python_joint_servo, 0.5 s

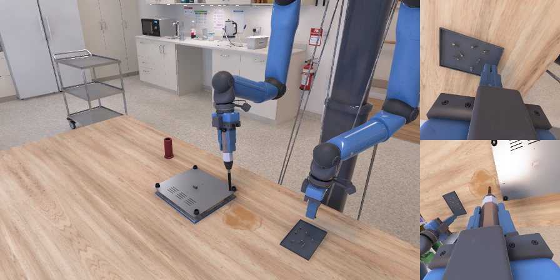R joints -6 -1 113 14 -103 11, 438 -126 238, 10 25 -96, 0 -97 -25, 33. L joints -11 -16 98 3 -80 -62, 319 157 69, 1 -5 -100, -96 -29 1, 2. Torso joints 832. Base. Camera 1034 516 694, -56 -70 -44, -78 63 0
right.servo_j([-0.098, -0.026, 1.968, 0.252, -1.806, 0.184])
right.gripper.move(0.033)
left.servo_j([-0.200, -0.286, 1.703, 0.044, -1.395, -1.080])
left.gripper.move(0.002)
torso.move(0.832)
base.move(0.000, 0.000, 0.000)

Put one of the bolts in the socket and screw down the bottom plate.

right.servo_j([-0.097, -0.026, 1.972, 0.254, -1.808, 0.185])
right.gripper.move(0.023)
left.servo_j([-0.190, -0.245, 1.663, 0.131, -1.385, -0.785])
left.gripper.move(0.000)
